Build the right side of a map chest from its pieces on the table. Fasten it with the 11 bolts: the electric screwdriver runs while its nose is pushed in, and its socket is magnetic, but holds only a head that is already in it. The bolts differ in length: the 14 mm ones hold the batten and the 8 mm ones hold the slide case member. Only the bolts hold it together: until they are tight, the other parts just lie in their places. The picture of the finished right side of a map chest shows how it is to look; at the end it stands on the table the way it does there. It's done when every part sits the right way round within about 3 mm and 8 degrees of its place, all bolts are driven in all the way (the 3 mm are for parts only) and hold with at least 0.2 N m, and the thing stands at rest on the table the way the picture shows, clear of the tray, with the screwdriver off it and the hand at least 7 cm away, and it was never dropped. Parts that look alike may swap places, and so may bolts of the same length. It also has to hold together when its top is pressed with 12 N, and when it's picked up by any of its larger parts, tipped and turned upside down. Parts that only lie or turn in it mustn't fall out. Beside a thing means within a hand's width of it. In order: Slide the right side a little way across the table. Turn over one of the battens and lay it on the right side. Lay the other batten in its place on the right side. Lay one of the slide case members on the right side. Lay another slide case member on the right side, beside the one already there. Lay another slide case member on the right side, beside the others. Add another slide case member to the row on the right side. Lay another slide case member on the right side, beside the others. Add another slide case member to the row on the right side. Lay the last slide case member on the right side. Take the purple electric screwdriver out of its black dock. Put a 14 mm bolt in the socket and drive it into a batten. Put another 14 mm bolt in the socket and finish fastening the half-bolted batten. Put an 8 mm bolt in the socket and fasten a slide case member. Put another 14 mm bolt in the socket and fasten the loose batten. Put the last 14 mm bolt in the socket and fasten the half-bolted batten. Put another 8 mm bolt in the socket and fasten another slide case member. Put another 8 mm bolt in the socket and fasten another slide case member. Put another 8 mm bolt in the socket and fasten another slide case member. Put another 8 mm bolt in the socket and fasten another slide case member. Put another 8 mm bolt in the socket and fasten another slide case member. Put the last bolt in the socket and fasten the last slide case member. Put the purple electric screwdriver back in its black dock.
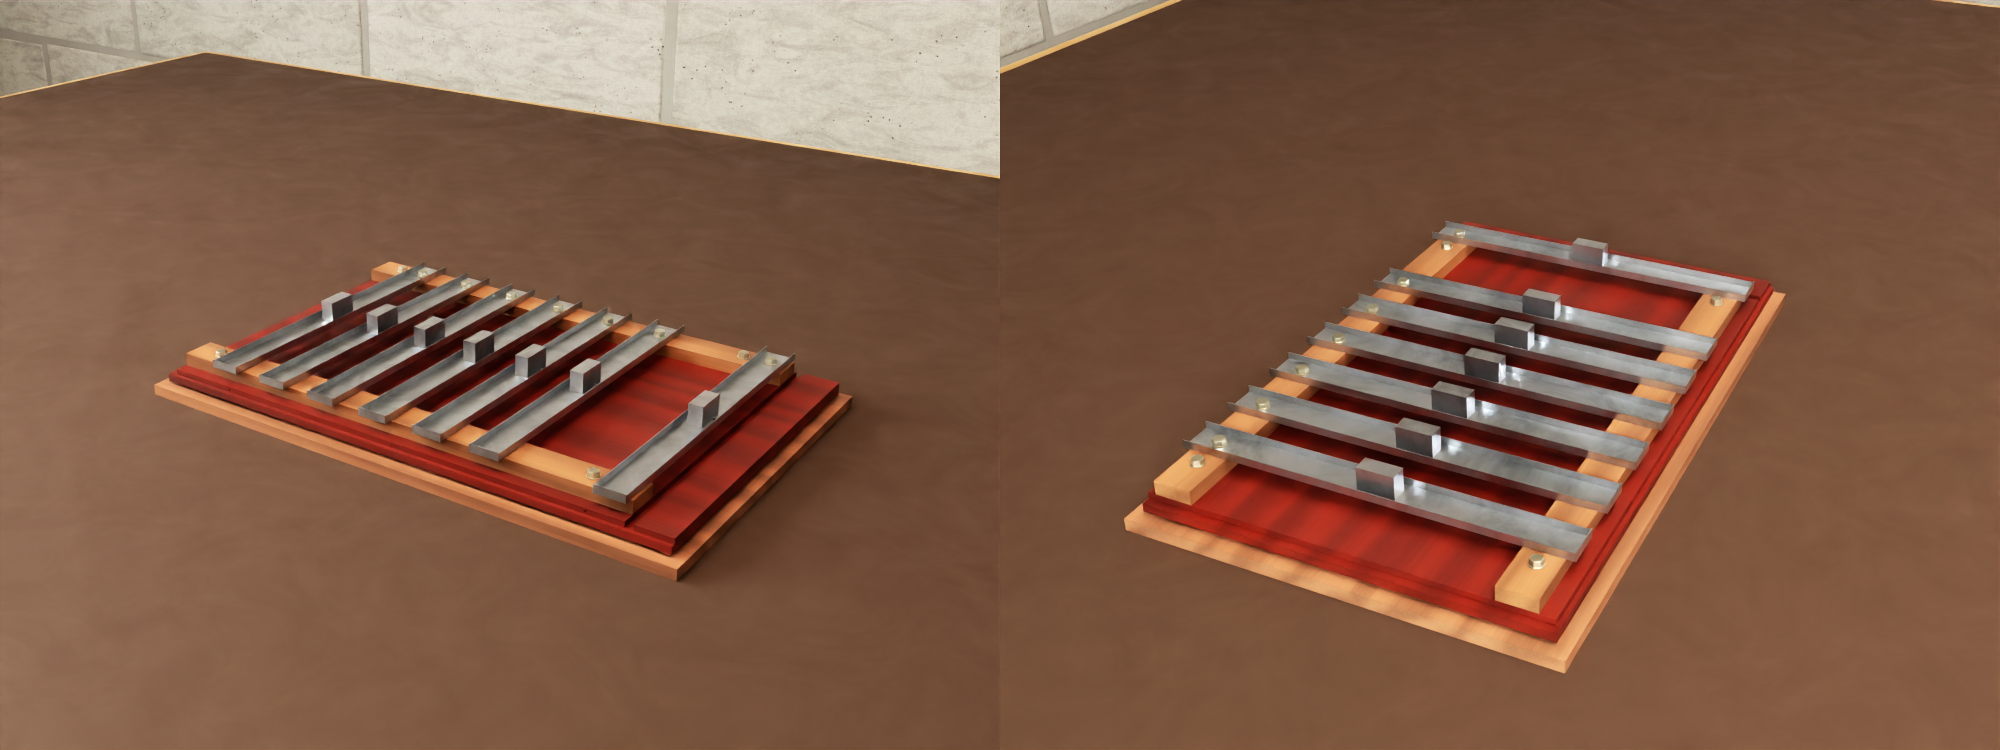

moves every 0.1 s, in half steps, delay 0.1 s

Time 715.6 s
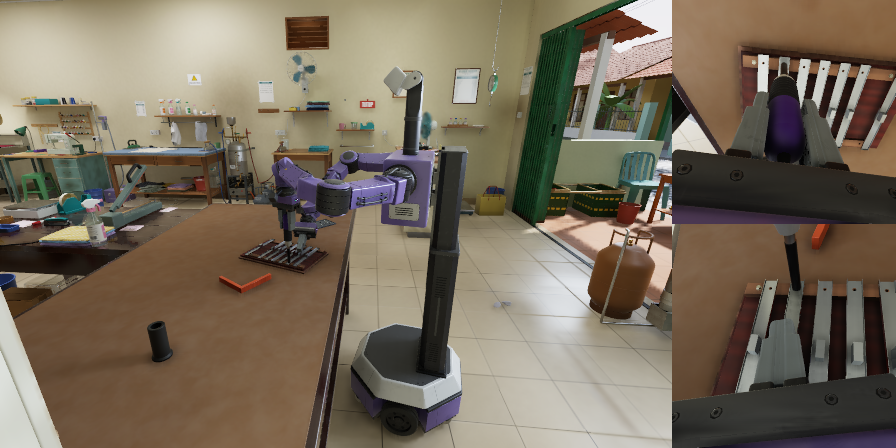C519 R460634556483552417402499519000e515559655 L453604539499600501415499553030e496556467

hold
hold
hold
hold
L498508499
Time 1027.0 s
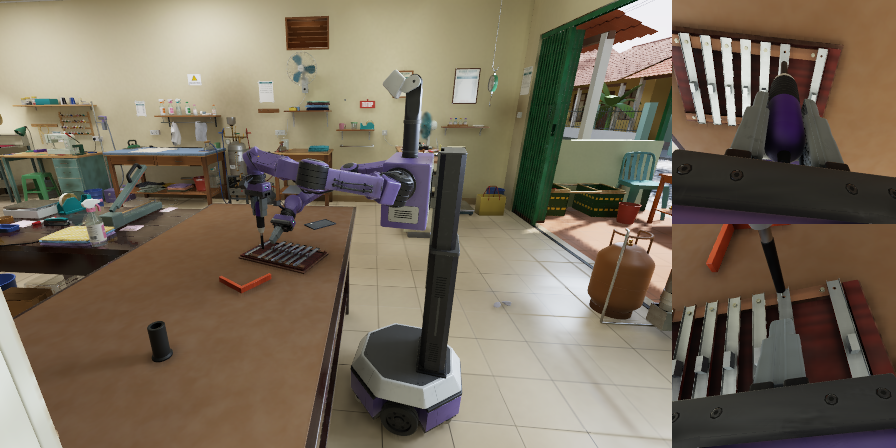C519 R430631572464554424410500543000e516573657 L424597556500600502415499553030e481545495

L501512498e498512499
hold
R502500501
hold
hold
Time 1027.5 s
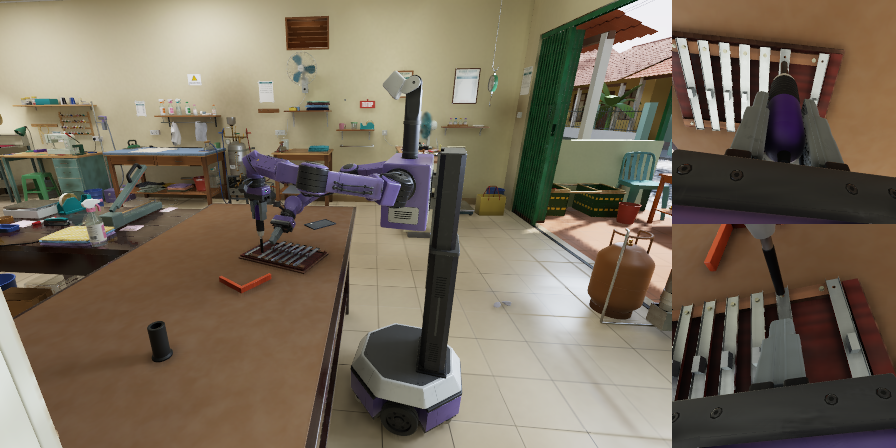C519 R430631572463554424410499543000e516574656 L423599555500600502415499553030e481548494

hold
hold
hold
hold
hold
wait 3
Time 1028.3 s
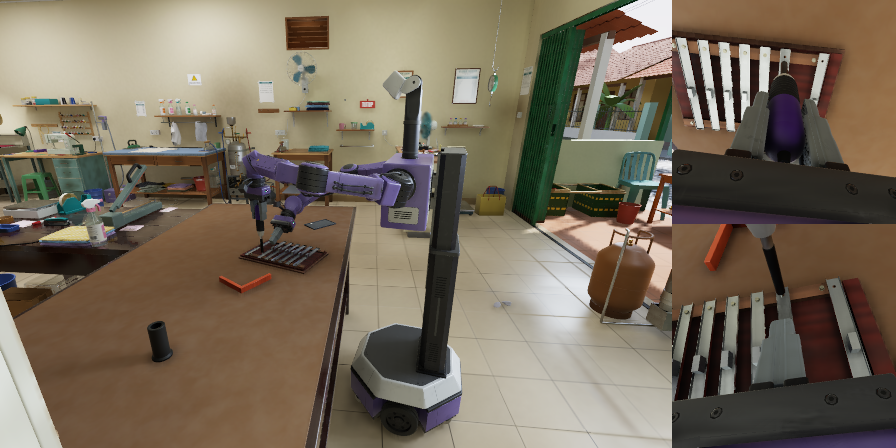C519 R430631572463554424410499543000e516574656 L423599555500600502415499553030e481548494

hold
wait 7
R500500500 L498498496
R502504501499500502500 L494500491
R500508503 L493502490
R500510503
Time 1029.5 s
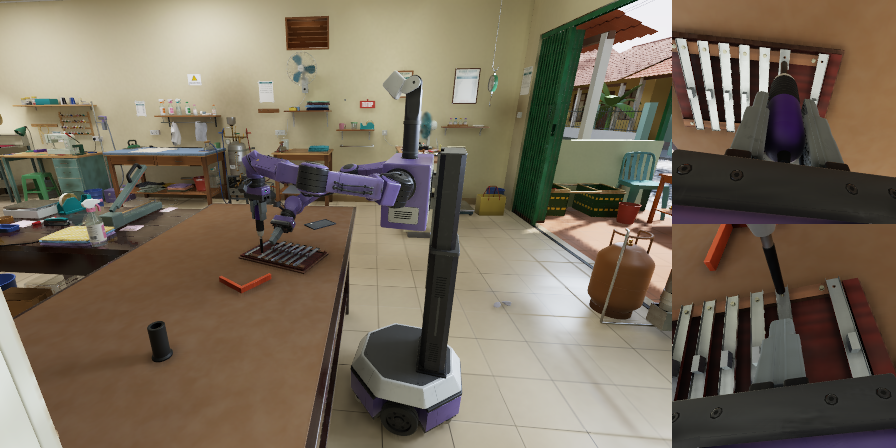C519 R430631572463553424410499543000e516575656 L423599555499600502415499553030e481548494

R499506502 L497504498
R500504500 L500504500497500500500
L502504501
L503504500
L503504500
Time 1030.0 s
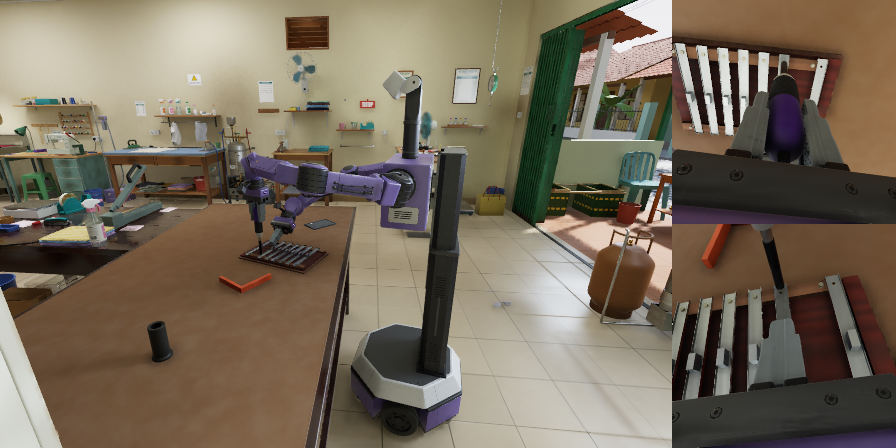C519 R430633572463553424410499543000e517576656 L422601554500600501415499552030e481548494

L503506500
hold
hold
hold
hold
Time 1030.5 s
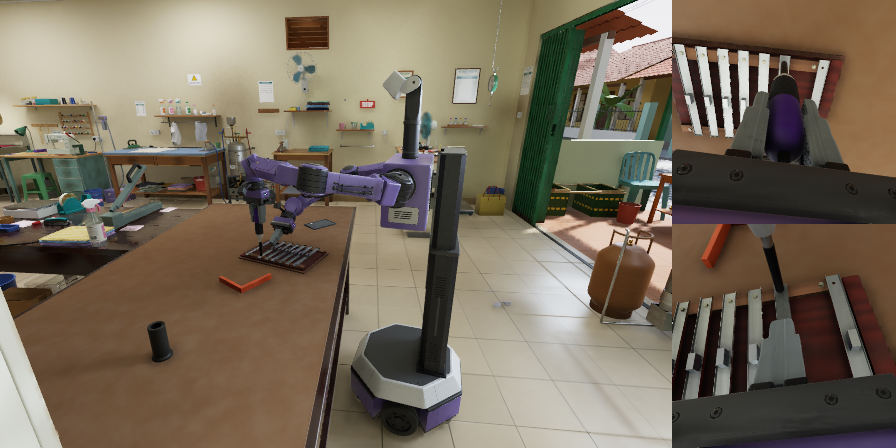C519 R430633572463553424410499543000e517576656 L422602554499600501415499552030e481548494

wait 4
L502500501
L502504501
L500506500
L501508498
L501510498
R500502500 L500512500
R498506499
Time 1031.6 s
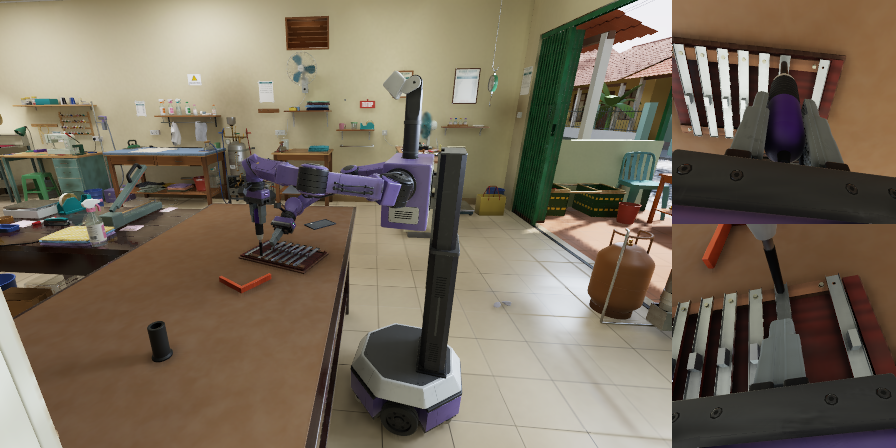C519 R430633572463553424410499543000e517576656 L423602554499600501415499553030e481549494

R498510499
R498512499
R498510499
R498508499
R500510500
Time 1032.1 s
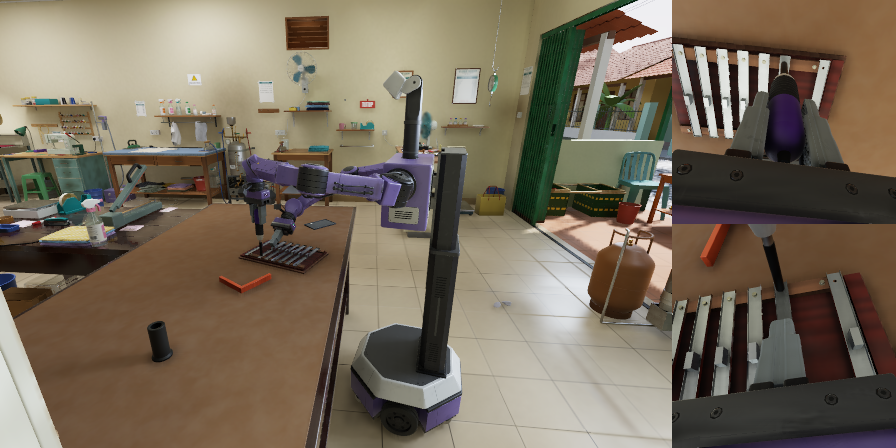C519 R430634572463553424410499543000e517577656 L423603554499600501415499553030e481549494

hold
R499510502
hold
hold
hold
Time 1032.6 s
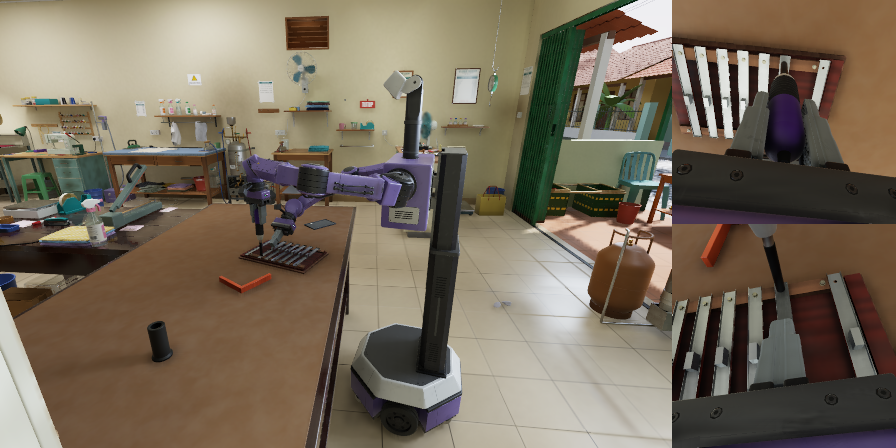C519 R430634571463552423410499543000e517578656 L423603554499600501415499553030e481549494

L498508499
hold
L498510499
L496512499
hold
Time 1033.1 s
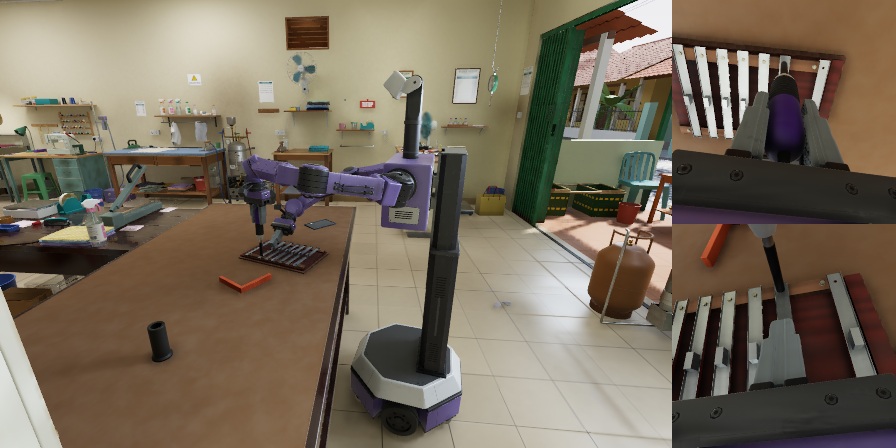C519 R430634571463552423410499543000e517578656 L423603554499600501415499553030e481549494

hold
L498510499
hold
hold
hold
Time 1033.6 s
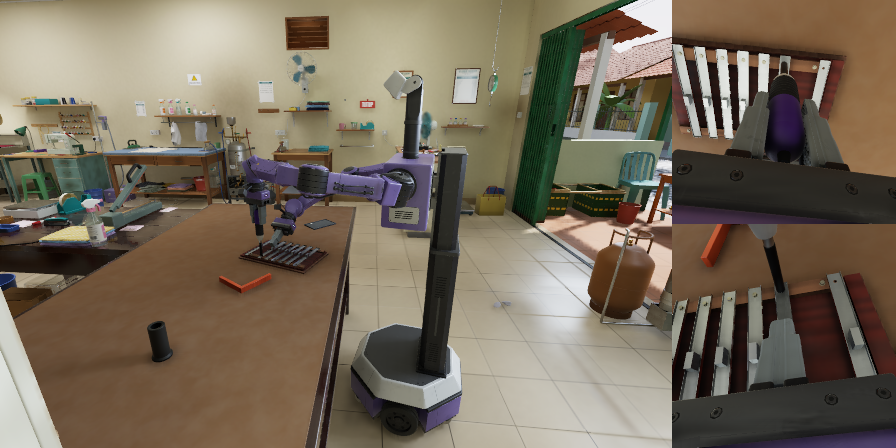C519 R430634572463552423410499543000e517578656 L423603554499600501415499553030e481549494

hold
hold
hold
hold
L497510498
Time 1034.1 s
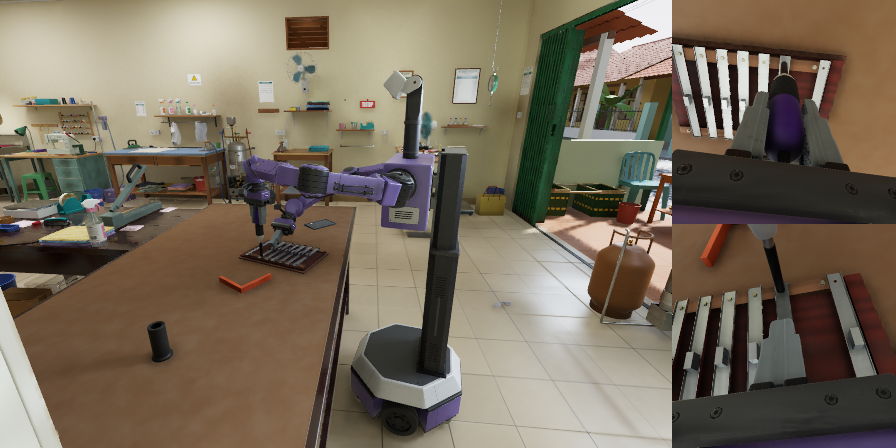C519 R430634572463552423410499543000e517578656 L423603554499600501415499553030e481549494

hold
L497512500
hold
hold
L498510499
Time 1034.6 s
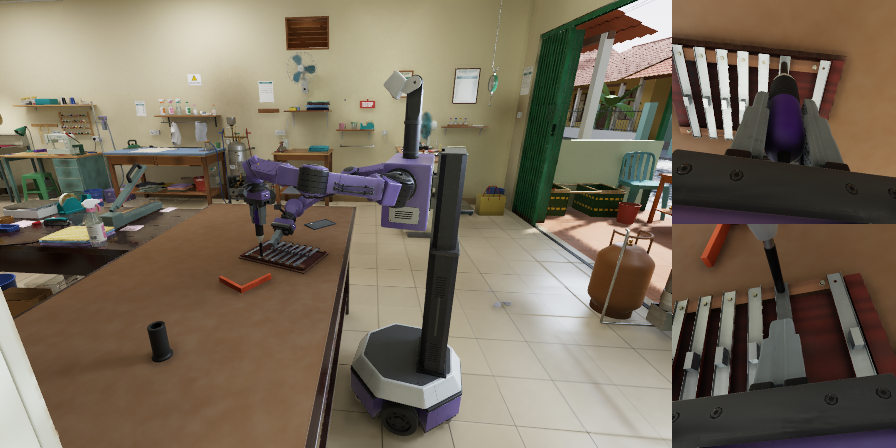C519 R430634572463552423410499543000e517578656 L423604554499600501415499553030e480549494

L498510499
hold
hold
hold
hold
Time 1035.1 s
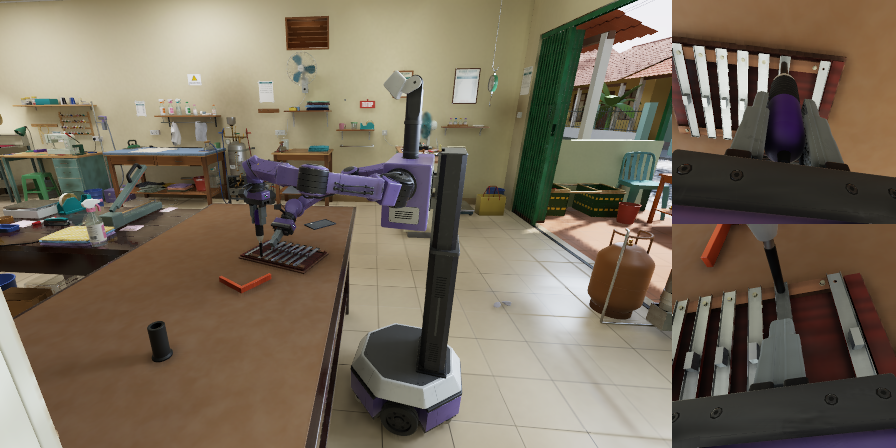C519 R430634572463552423410499543000e517578656 L423604554499600501415499552030e481549494

hold
hold
hold
hold
hold
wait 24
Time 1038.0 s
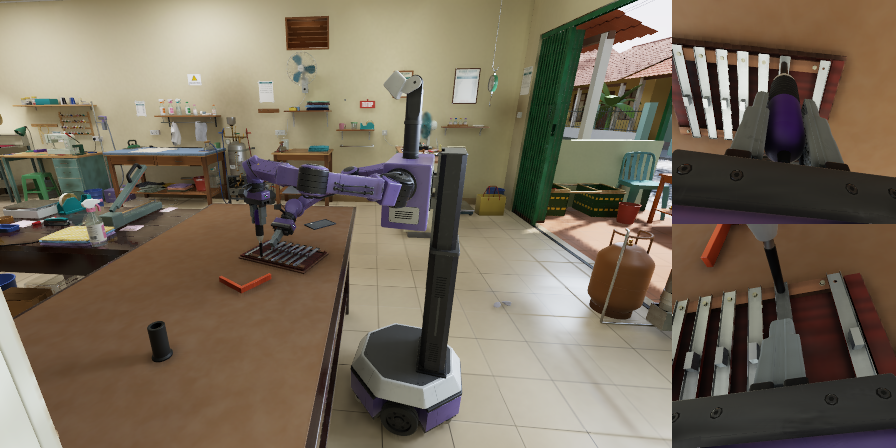C519 R430634572463552423410499543000e517578656 L423604554499600501415499553030e481549494

hold
hold
hold
hold
hold
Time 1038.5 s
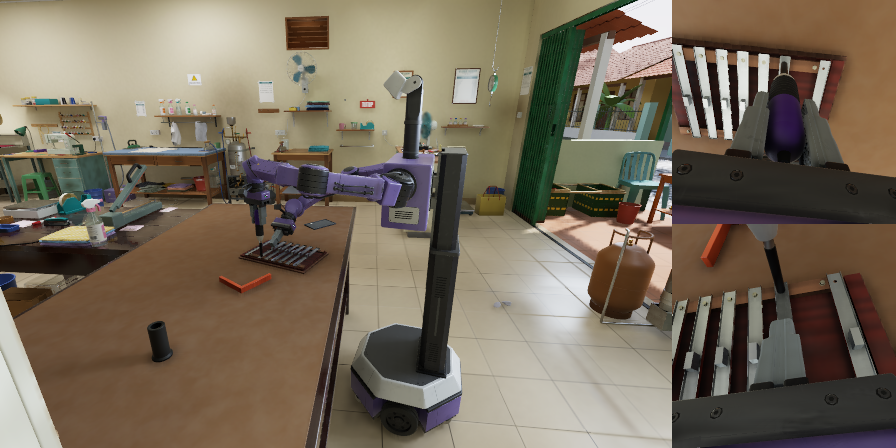C519 R430634572463552423410499543000e517578656 L423604554499600501415499553030e481549494

hold
hold
hold
hold
hold
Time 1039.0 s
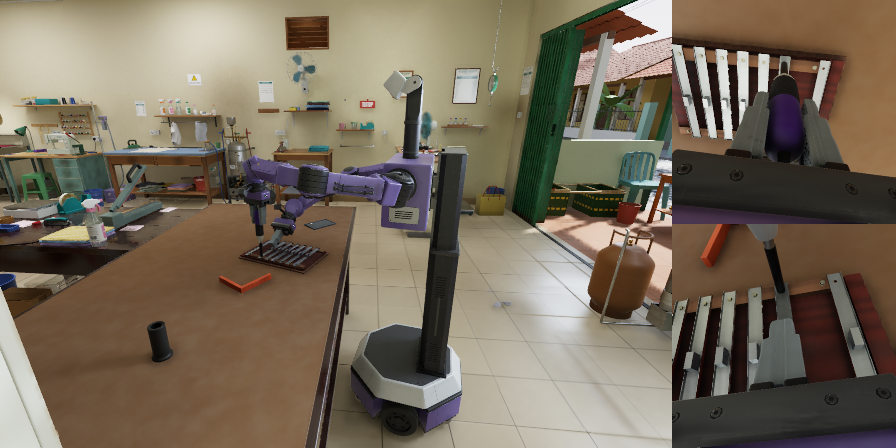C519 R430634572463552423410499543000e517578656 L423604554499600501415499553030e481549494

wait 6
L498508499
L498504499501498498500
L498494499501496498500
R500508500 L498484499501494498500
R500502500 L500466500500494500500
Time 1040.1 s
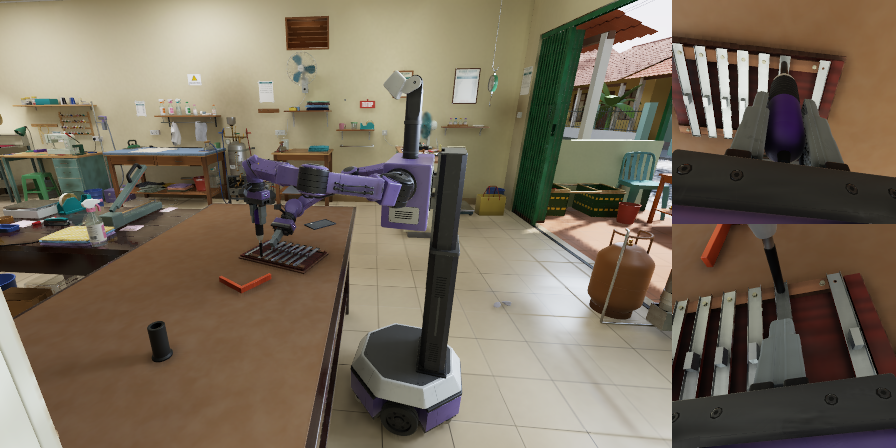C519 R430634571463552423410499543000e517578656 L423603554499600501414499551030e481549494

R502494501 L499446502500494500500e502482504
R504478505 L500438503
R506460512504498498500 L500444500
R513454530510490497500 L500460500
R521460551515482494500 L500476500
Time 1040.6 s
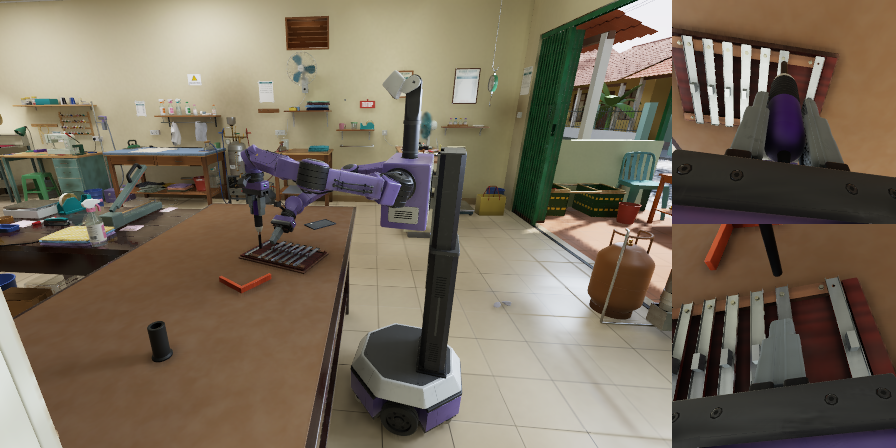C519 R430630573464554424410499543000e517575657 L422593554499600501413499549030e481545494

R531476581524472491500 L502488501
R542492604530464490500
R548506619536458489500e510452530
R553512625537456491500
R555512627539456492500
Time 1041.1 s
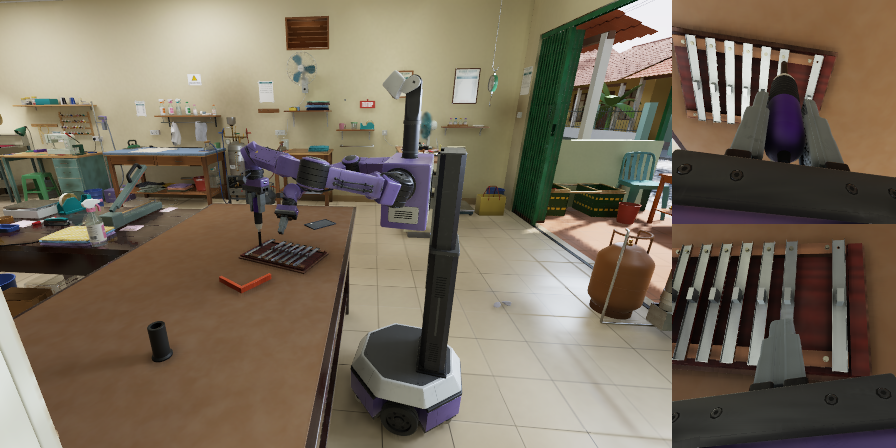C519 R437627591483569430402498521000e518565664 L423591554499600501413499549030e481544495

R555512629539456495500
R553512633540456497500
R550512636538454499500e514458521
R548514639539456502500 Le499500502
R545514639539456505500e519458522
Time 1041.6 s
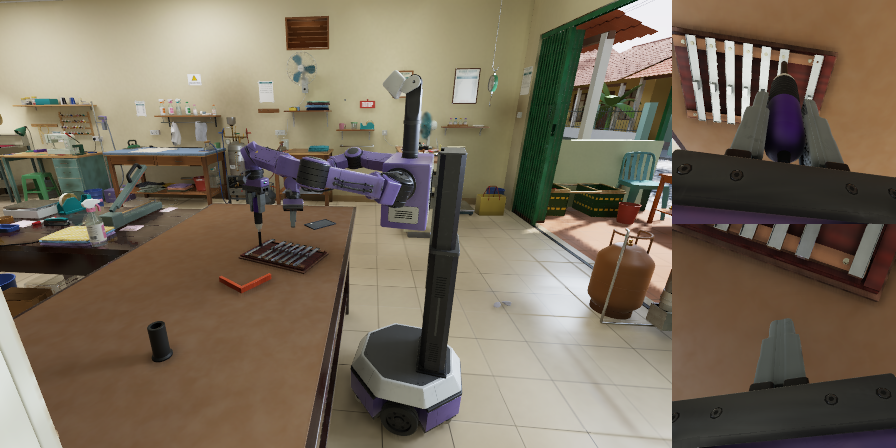C519 R448629618504586450401498489000e522556670 L423591554499600501413499549030e481544495

R546516638540456507500
R545510637538454509500
R546512635539456512500
R543514633538456513500
R541516629535458517500
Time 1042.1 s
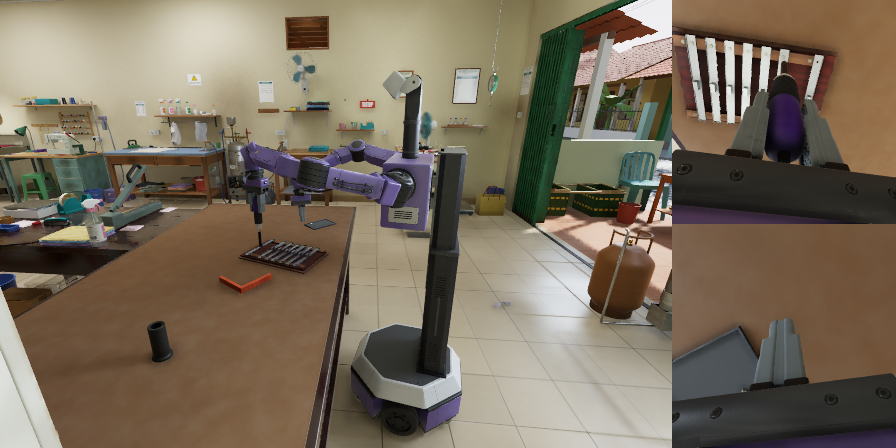C519 R456632647508597477409498459000e527548677 L423591554499600501413499549030e481544495

R535518622531458516500
R533524603526466515500
R526528578520474510500
R518530546512484507500
R508528523
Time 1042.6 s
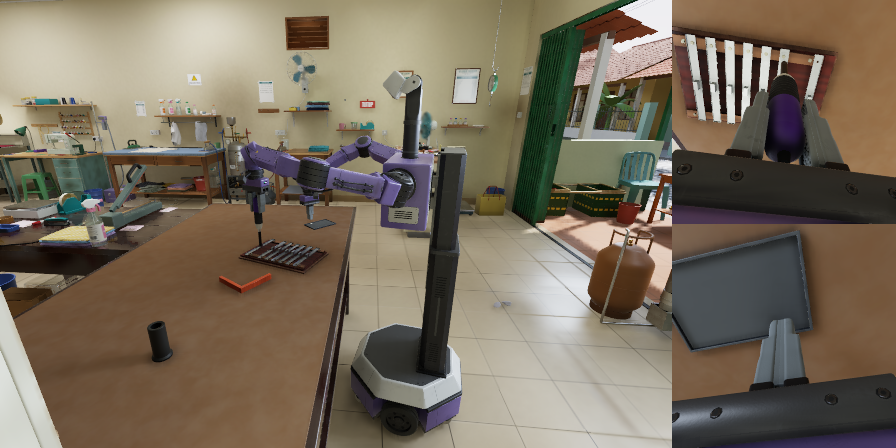C519 R463637669501600498422499437000e536543685 L423591554499600501413499549030e481544495

R502522507
hold
R500504500
hold
hold
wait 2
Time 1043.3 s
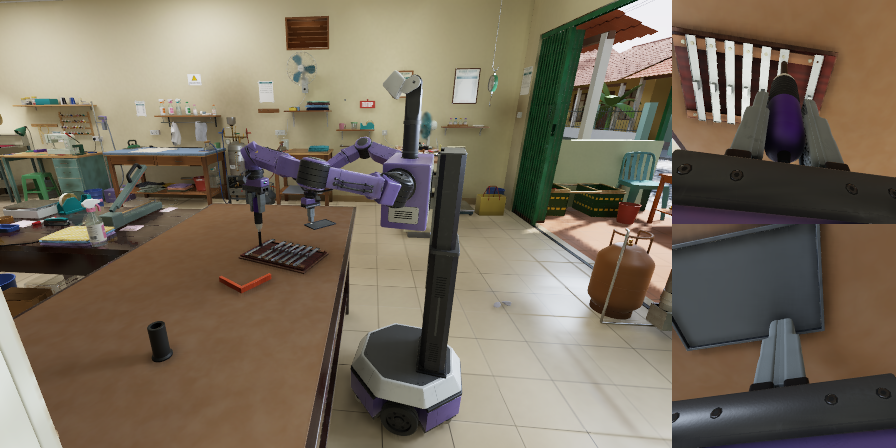C519 R464640670500600500424500435000e536545686 L423591554499600501413499549030e481544495

hold
R500500500
R502504501e495496496
R502508501
R502512501
R503512500
R503510500
R502506501
